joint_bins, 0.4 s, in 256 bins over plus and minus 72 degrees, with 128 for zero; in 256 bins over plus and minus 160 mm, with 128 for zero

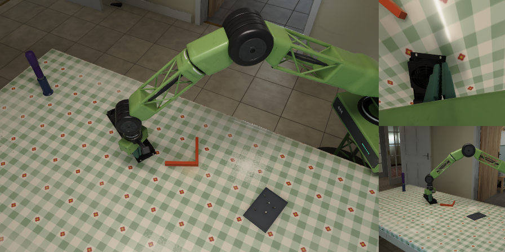R joints 2 59 73 0 48 44, 1047 -30 24, -1 0 -100, 72 70 0, 4. Torso joints 605. Base. Camera 979 693 1084, -12 -61 -78, -98 19 0

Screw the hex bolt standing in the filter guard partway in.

128 128 128 128 128 192 0 128 128 128 128
